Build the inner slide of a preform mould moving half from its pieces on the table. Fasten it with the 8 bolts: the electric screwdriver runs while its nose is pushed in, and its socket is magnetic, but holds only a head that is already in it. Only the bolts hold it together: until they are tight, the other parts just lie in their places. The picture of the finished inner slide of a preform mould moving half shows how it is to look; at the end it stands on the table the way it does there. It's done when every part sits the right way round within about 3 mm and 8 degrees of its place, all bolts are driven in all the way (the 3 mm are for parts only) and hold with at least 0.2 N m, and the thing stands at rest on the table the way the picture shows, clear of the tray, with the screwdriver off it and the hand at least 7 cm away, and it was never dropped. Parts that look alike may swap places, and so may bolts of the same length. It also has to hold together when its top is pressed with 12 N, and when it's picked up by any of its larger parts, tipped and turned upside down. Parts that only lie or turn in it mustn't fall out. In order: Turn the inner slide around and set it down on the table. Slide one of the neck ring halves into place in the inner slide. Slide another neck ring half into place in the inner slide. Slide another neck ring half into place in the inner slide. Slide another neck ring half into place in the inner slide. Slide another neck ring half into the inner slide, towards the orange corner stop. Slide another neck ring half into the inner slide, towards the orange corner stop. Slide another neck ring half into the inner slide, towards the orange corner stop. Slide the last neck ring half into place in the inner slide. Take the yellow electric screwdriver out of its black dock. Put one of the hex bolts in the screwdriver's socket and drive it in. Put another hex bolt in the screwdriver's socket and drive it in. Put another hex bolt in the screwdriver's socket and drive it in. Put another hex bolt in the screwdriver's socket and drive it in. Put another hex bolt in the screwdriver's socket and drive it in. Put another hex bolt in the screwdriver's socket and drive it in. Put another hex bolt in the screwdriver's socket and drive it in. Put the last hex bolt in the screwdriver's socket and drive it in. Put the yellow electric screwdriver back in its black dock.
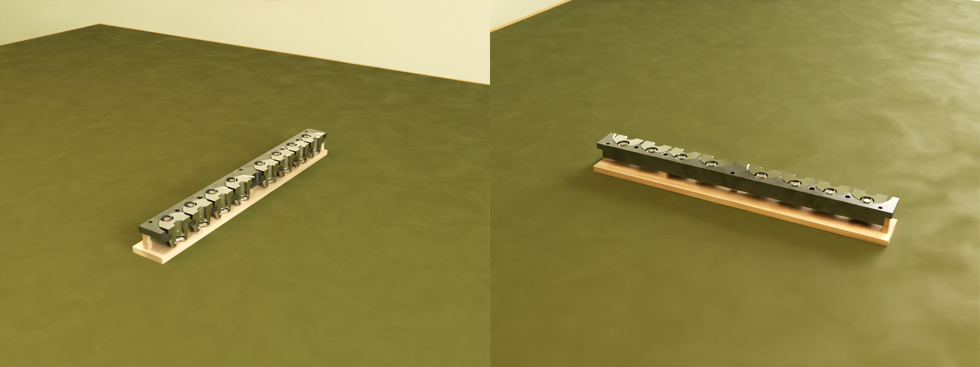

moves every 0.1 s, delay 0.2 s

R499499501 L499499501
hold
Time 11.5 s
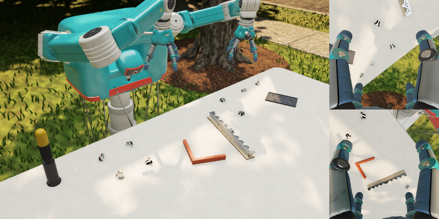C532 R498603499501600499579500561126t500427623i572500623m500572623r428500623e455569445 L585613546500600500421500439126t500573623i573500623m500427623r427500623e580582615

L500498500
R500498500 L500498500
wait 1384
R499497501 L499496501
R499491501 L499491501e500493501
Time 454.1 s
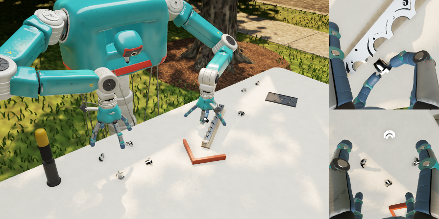C532 R454652450501600500579500562126t500427623i572500623m500572623r428500623e390582422 L545679513500600500461500408028t500521611i589500615m500480611r412500615e572617580

hold
L499498500500499500500
hold
Lr499500499
L500498501
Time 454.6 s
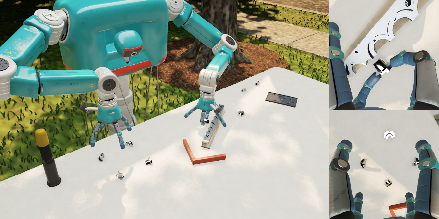C532 R454652450501600500579500562126t500427623i572500623m500572623r428500623e390582422 L546679513500600500462500408028t500521611i589500615m500480611r411500615e572617580

hold
Lr501500500
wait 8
L502500500
L504502499
L504500499
L503496499
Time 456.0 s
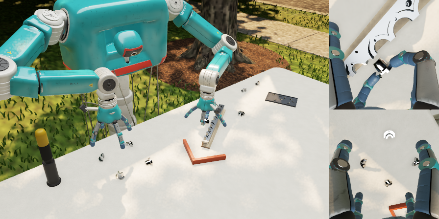C532 R454652450501600500579500562126t500427623i572500623m500572623r428500623e390582422 L546680513500600500462500408028t500521611i589500615m500480611r412500614e572617580

L503493499
L502492499
L502492500
L503492499
L504493499
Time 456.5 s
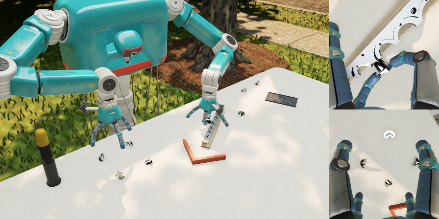C532 R454652450501600500579500562126t500427623i572500623m500572623r428500623e390582422 L548678512500600500462500408028t500521611i589500615m500480611r412500614e573615580

L504494498
L504495498
L504496498
L505498499
L504499499t500498499
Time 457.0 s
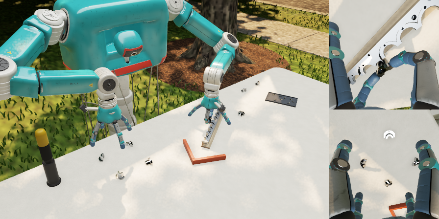C532 R454652450501600500579500562126t500427623i572500623m500572623r428500623e390582422 L550676511500600500462500408028t500521611i589500615m500480611r412500614e574614579

L503499499
L500499500
L496499502
L491500504
L490502504
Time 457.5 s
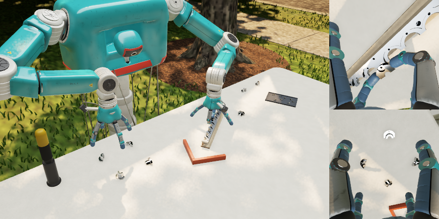C532 R454652450501600500579500562126t500427623i572500623m500572623r428500623e390582422 L552676510500600500462500408027t500521611i589500615m500480611r412500614e574614579

L491503503
L495504502
L498505501
hold
hold
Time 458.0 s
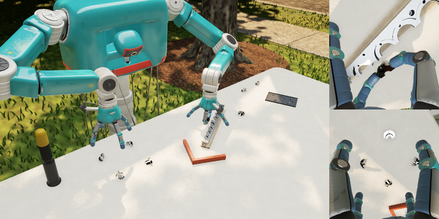C532 R454652450501600500579500562126t500427623i572500623m500572623r428500623e390582422 L548679512500600500462500408027t500521611i589500615m500480611r412500614e573616579

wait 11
L499499501
L498501501
L497502501
L498502501
L500501501
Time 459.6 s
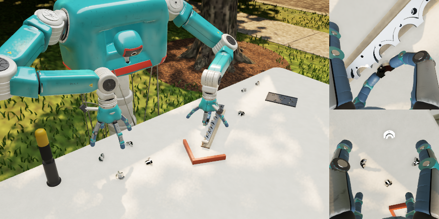C532 R454652450501600500579500562126t500427623i572500623m500572623r428500623e390582422 L547680512500600500462500408027t500521611i589500615m500480611r412500614e572616579

L502500500
L503500500
Lm500502500
L502499501
hold
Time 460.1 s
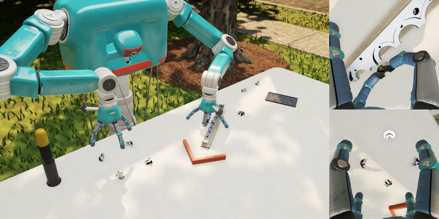C532 R454652450501600500579500562126t500427623i572500623m500572623r428500623e390582422 L548681512500600500462500408027t500521611i589500615m500480611r412500614e572616579

hold
Lm500503499
hold
hold
hold
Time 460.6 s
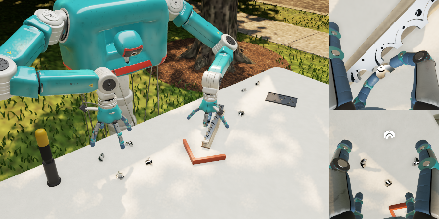C532 R454652450501600500579500562126t500427623i572500623m500572623r428500623e390582422 L548681512500600500462500408027t500521611i589500615m500480611r412500614e573616580

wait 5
Lm500502499
Lt500499500m500501500
Lt500501500m500499500
Lt500502500m500498500
Lt500504500m500496500
hold
hold
Lt500501500i503500498m500498500r497500498
Lt500499500i505500496r495500496
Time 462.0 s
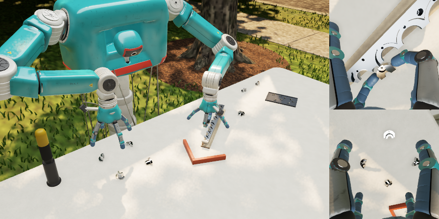C532 R454652450501600500579500562126t500427623i572500623m500572623r428500623e390582422 L549681512500600500462500408034t500525611i589500615m500477612r412500614e572616580

L498496500t500499500i506500495r494500496
L497495500r495500496
L498495501r496500497
L498495502
hold
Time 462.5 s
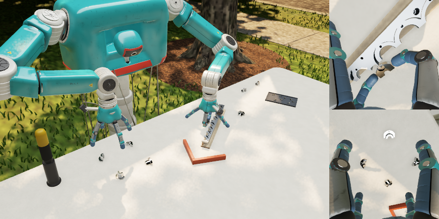C532 R454652450501600500579500562126t500427623i572500623m500572623r428500623e390582422 L548680512500600500462500408035t500524611i592500612m500475612r405500610e573616579

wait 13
L499498500
L499498499
hold
hold
Lt500497500i504500496m500504499
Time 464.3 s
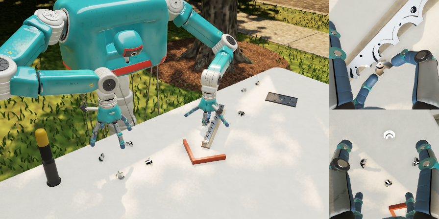C532 R454652450501600500579500562126t500427623i572500623m500572623r428500623e390582422 L547680512500600500462500408035t500524611i592500612m500475612r404500609e573616579

Lt500495500m500506499
hold
Lt500496500m500505500
Lt500501500m500501500
Lt500499499i502500498m500504498r503500502
Li499500500m500504497r505500504
Lt500497498i498500501m500505497r505500504
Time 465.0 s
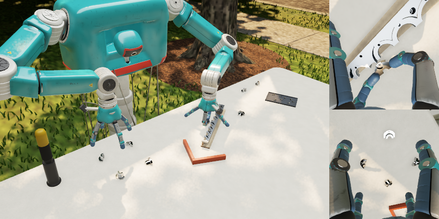C532 R454652450501600500579500562126t500427623i572500623m500572623r428500623e390582422 L547680512500600500462500408027t500521611i593500612m500480612r404500609e573616579

Li498500501r505500504
Lm500504499r505500504
Li501500499r505500504
L500495500t500496498i502500499m500507497r506500504
L500490501i501500499r506500504
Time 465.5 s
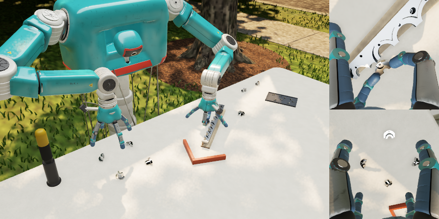C532 R454652450501600500579500562126t500427623i572500623m500572623r428500623e390582422 L547680512500600500462500408026t500520610i586500617m500481610r411500614e573616579

L502488504t500495498i501500499m500509496r505500503
L504491510i499500500m500509495r505500503
L507495518t500494497i496500502r505500503
L512498526i494500503
L514499532i494500503r503500502
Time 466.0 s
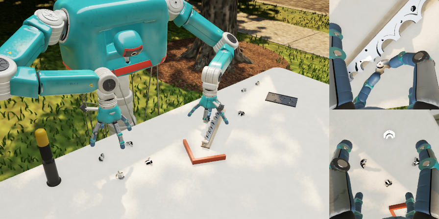C532 R454652450501600500579500562126t500427623i572500623m500572623r428500623e390582422 L549676515500600500462500408026t500520611i586500617m500481611r418500619e575613584

L515498534i494500503
L515498534i494500503r501500500
L514499532
L511499527
L509499522r502500500
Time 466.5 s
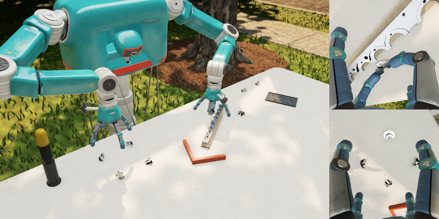C532 R454652450501600500579500562126t500427623i572500623m500572623r428500623e390582422 L557676532500600500462500408026t500520611i577500621m500481611r422500621e577606601

L507498517r503500501
L504497512r502500501
L501498507
hold
hold
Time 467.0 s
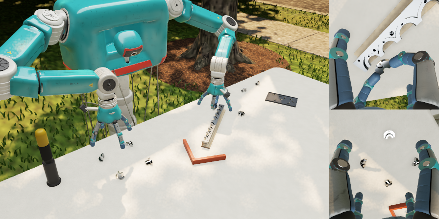C532 R454652451501600500579500562126t500427623i572500623m500572623r428500623e390582422 L560676541500600500462500408026t500520611i576500622m500481611r424500622e577601609

L500498500
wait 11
L501498500
L503498500
L505497499
L505497499
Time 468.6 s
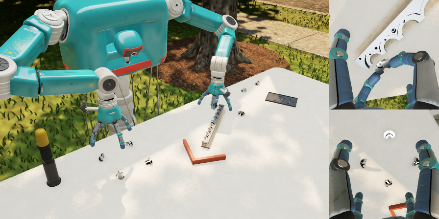C532 R454652450501600500579500562126t500427623i572500623m500572623r428500623e390582422 L561676541500600500462500408026t500520611i576500622m500481611r424500622e577601609

L505497499500501500500
L505497499
L505498498
L505499498
L503499499
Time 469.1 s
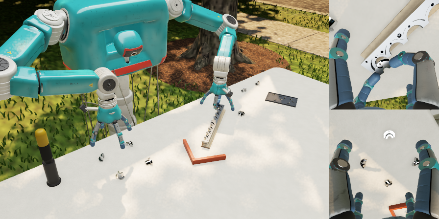C532 R454652450501600500579500562126t500427623i572500623m500572623r428500623e390582422 L564676541500600500461500408026t500520611i576500622m500481611r424500622e578600608

L502498500
L501499500
hold
L500500500
L500500500t500493496
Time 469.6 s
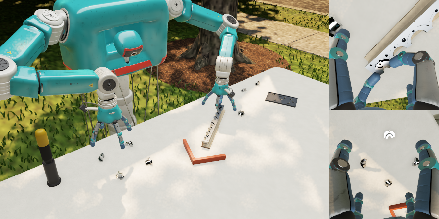C532 R454652450501600500579500562126t500427623i572500623m500572623r428500623e390582422 L565676540500600500461500408026t500520611i576500622m500481611r424500622e578600608

L500500501
L499500501m500509495
L499500501
L500500501
L500500501
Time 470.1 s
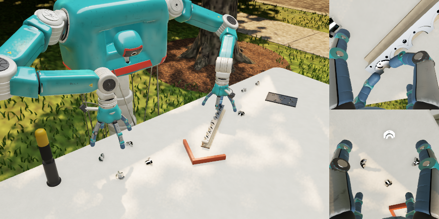C532 R454652450501600500579500562126t500427623i572500623m500572623r428500623e390582422 L565677540500600500461500408026t500520611i576500622m500481611r424500622e578600608

L500499500m500508496
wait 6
Lt500492495i501500500m500511494r499500500
L500498501t500487491i502500499m500517489r498500499
Lt500488492i501500499m500516490
Lt500496498i499500500m500506497r501500500
Lt500501500m500499500
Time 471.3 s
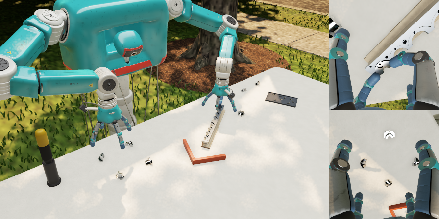C532 R454652450501600500579500562126t500427623i572500623m500572623r428500623e390582422 L566677540500600500461500408025t500520611i577500621m500481611r423500621e578600608

Lt500503500m500498500
Lt500504500m500496500
Lm500495500
hold
hold
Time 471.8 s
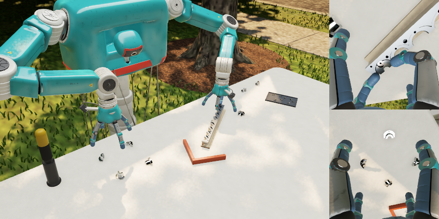C532 R454652450501600500579500562126t500427623i572500623m500572623r428500623e390582422 L566677540500600500461500408032t500524611i576500621m500478611r424500622e578600608

L499498500t500501500
L499494501
L499489501t500501500i505500498m500498500r495500498
L499486500i510500495r487500493
L499486500i512500493r486500492
L500488501i511500493r487500492
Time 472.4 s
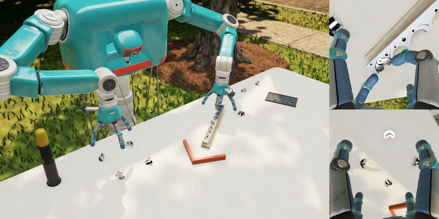C532 R454652451501600500579500562126t500427623i572500623m500572623r428500623e390582422 L565674540500600500461500408036t500525611i578500621m500476611r422500621e578599608

L500492501i511500492r490500492
L499495500r493500494
Li506500495
Li504500497
Lr498500499
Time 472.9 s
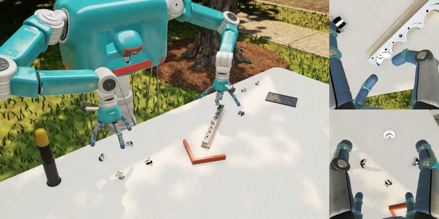C532 R454652451501600500579500562126t500427623i572500623m500572623r428500623e390582422 L565670540500600500461500408037t500525611i593500611m500475611r406500610e579597609

hold
hold
hold
hold
hold
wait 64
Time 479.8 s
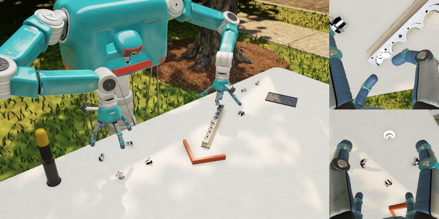C532 R454652450501600500579500562126t500427623i572500623m500572623r428500623e390582422 L565670540500600500461500408037t500525611i596500608m500475611r404500608e579597609

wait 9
L501497501500501500500
L502493501500503500500
L505490499500510500500
L511490497500522500500
L515492496500531500500
L516495496500532500500
L517498497500533500500
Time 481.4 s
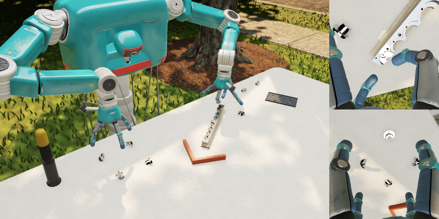C532 R454652450501600500579500562126t500427623i572500623m500572623r428500623e390582422 L569667539500600500441500420037t500525611i596500608m500475611r404500608e580593608

L519499497500537501500
L521498496500540500500
L521498496500541500500
L521498496500542500500
L521498496499542500500
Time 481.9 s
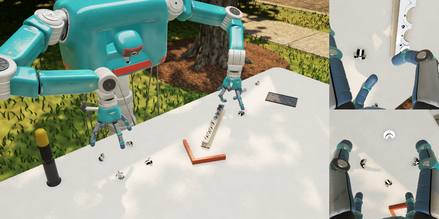C532 R454652450501600500579500562126t500427623i572500623m500572623r428500623e390582422 L579667537500600500403500475037t500525611i596500608m500475611r404500608e582589605

L519501496500541500500
L519505496500539500500
L516509496500533500500
L510513498500521500500
L504514500500510500500
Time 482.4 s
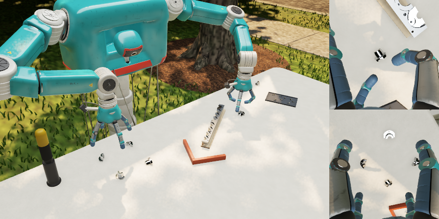C532 R454652450501600500579500562126t500427623i572500623m500572623r428500623e390582422 L590669535500600500412500547037t500525611i596500608m500475611r404500608e583589601

L500512501500504500500
L500507501
hold
hold
hold
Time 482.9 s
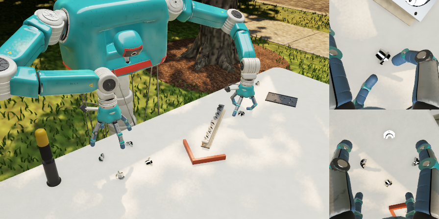C532 R454652450501600500579500562126t500427623i572500623m500572623r428500623e390582422 L592675535500600501420499560037t500525611i596500608m500475611r404500608e583592600

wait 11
L499502500
L499508501
L500511501
L500510500499500499500
L500509500
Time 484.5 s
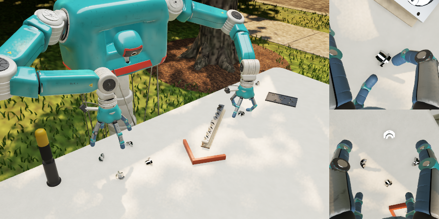C532 R454652450501600500579500562126t500427623i572500623m500572623r428500623e390582422 L592678535500600500420499560037t500525611i596500608m500475611r404500608e582594599

L500508501500500500500t500499500m500501500
L500506501
L500505501
L500503501
hold
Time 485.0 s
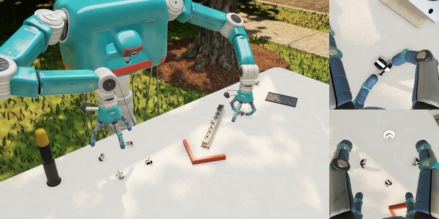C532 R454652450501600500579500562126t500427623i572500623m500572623r428500623e390582422 L592683535500600500420500560036t500525611i596500608m500475611r404500608e582597598

hold
Lt500495500m500505500
L499498501
hold
Lt500501500
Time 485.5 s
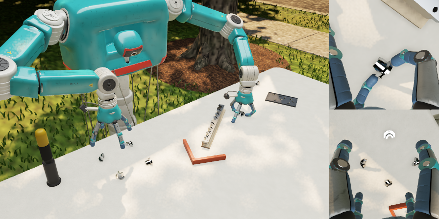C532 R454652450501600500579500562126t500427623i572500623m500572623r428500623e390582422 L592684535500600500420500560029t500521611i596500608m500479611r404500608e581597598

Lt500500499i499500501m500503499r501500501
Li498500502r503500502
Lt500498499i497500503r503500503
Lr503500503
Li498500502r504500503
Lr502500502
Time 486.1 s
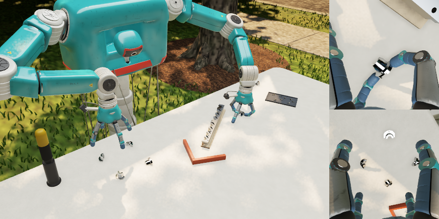C532 R454652450501600500579500562126t500427623i572500623m500572623r428500623e390582422 L592684535500600500420500560028t500521611i594500610m500480611r406500610e581597598

Li499500501
hold
Lm500503498
L500494500t500498499
L500487499i499500501
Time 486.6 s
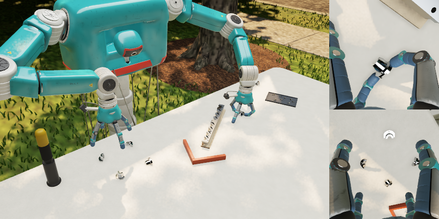C532 R454652450501600500579500562126t500427623i572500623m500572623r428500623e390582422 L592684535500600500420500560028t500521611i593500612m500480611r408500612e581597598

L500477499m500503499
L500468500
L496467500500497500500
L492472499500493500500
L485480496500485500500
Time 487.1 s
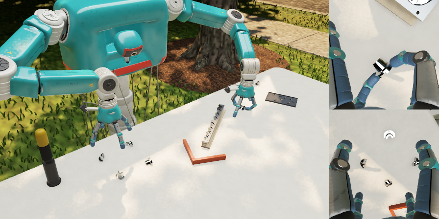C532 R454652450501600500579500562126t500427623i572500623m500572623r428500623e390582422 L592672535500600500419500558028t500521611i592500612m500480611r408500612e583590601

L478488491500477500500
L470494487500469500500
L465497485500463500500
L462499485500460500500
L460500485500459500500
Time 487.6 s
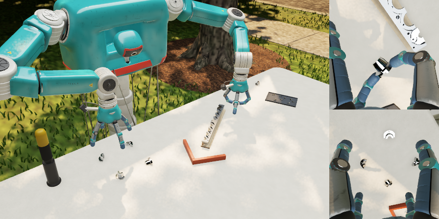C532 R454652450501600500579500562126t500427623i572500623m500572623r428500623e390582422 L579667529500600500401500515028t500521611i592500613m500480611r408500612e583592598

L459500485500458500500
L460499485499458500500
L461499486499459500500
L461500486500459500500
L464501487500463500500
